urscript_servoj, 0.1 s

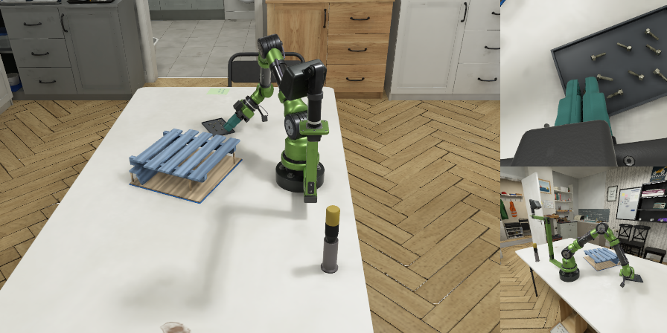R joints 61 46 -12 102 52 72 -161, 296 -358 23, 71 22 -67, 30 -95 0, 6. Camera 27 1501 971, 8 -85 -52, -100 -8 -3
servoj([1.0730, 0.8012, -0.2108, 1.7816, 0.9096, 1.2565, -2.8171])
rq_move(239)

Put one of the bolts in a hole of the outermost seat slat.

servoj([0.9843, 0.7490, -0.3011, 1.8165, 0.9057, 1.2737, -2.7894])
rq_move(255)
